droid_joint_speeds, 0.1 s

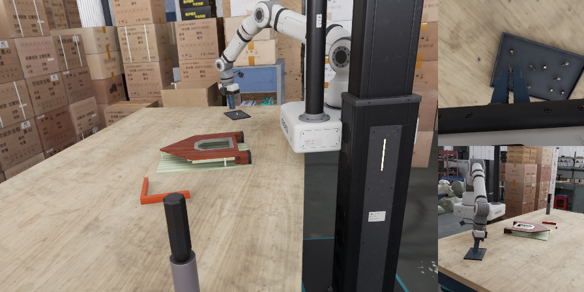R joints -37 63 65 -10 52 94, 627 392 40, 9 -11 -99, -77 -63 0, 6. Torso joints 503. Base. Camera -1004 390 427, 94 5 -34, 2 -100 -8

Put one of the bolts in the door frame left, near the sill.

[-0.07, -0.25, 0.10, 0.03, 0.20, -0.06, 0.95, 0.000, 0.000, 0.000, 0.00]
